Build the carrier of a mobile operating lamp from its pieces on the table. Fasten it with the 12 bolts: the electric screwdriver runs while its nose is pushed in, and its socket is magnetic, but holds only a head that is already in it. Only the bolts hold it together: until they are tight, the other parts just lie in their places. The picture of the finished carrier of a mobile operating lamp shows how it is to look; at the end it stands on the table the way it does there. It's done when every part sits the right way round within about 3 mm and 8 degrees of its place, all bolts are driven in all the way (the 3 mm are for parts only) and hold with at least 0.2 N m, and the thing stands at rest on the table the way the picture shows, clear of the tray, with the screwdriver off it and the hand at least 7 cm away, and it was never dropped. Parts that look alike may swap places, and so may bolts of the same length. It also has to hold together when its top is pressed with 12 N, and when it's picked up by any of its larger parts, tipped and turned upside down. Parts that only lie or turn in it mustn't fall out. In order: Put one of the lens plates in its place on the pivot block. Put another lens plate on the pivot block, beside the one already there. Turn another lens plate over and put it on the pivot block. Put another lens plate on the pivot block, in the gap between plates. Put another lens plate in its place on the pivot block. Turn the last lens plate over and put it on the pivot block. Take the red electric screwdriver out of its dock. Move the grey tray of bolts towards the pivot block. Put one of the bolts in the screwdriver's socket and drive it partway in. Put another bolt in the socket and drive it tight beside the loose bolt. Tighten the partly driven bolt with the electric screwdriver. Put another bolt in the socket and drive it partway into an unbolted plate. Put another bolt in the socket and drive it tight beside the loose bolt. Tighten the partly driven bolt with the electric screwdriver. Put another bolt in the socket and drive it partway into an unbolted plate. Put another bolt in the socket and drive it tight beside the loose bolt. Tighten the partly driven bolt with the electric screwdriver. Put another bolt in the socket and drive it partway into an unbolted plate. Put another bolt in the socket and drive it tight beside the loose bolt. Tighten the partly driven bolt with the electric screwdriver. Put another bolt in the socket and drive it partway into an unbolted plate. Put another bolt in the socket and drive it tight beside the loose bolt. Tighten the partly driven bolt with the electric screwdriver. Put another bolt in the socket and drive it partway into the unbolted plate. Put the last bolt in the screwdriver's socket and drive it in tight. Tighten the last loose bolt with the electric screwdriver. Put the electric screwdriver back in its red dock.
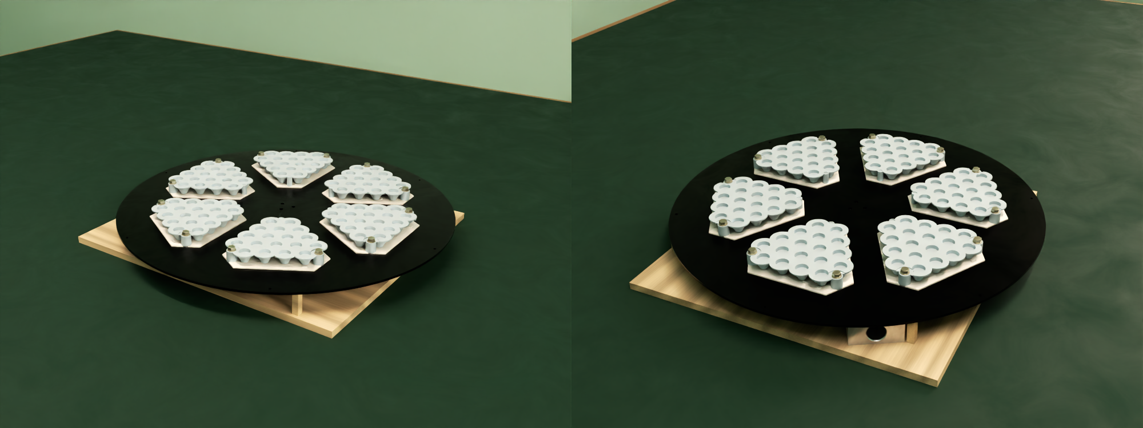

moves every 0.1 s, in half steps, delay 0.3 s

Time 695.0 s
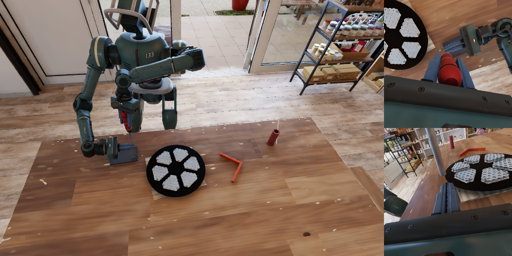C549 R432723409597514521521500402001e350707468 L430678408490597476407500538029e505616447

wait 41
R498500500507500503500
R496502501514502509500
R492506502524506519500
R490508502534510528500
R488510500544514534500
R484512499549516539500
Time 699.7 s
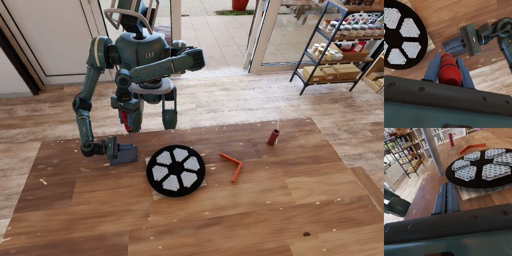C549 R431723410596517521519509402001e350707467 L430678408490597476407500538029e505616447

R484510499549520541500
R483510497549524541500
R481510498549528541500
R481510498547530541500
